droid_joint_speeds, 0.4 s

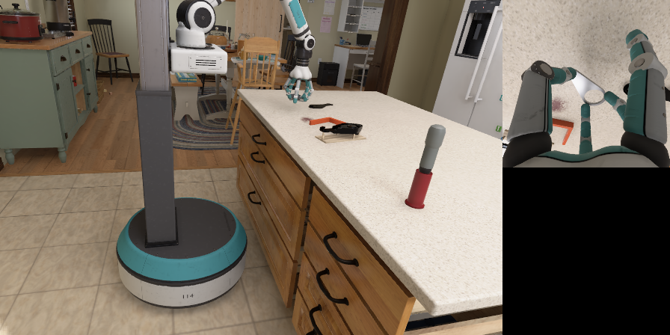R joints -19 44 101 2 36 27, 569 178 833, -1 2 -100, 98 -17 -2, 64, tips 0 -38 146, 89 -29 145, 25 32 146, -25 32 146, -89 -29 145. Torso joints 695. Base. Camera -51 -1357 1184, 23 88 -41, 97 -23 6

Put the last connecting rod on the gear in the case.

[0.42, -0.09, 0.11, -0.02, -0.02, -0.62, 0.69, 0.000, 0.000, 0.000, 0.000, 0.000, 0.000, 0.000, 0.000, 0.000, 0.000, 0.000, 0.000, 0.000, 0.000, 0.000, 0.000, 0.000, 0.000, 0.000]
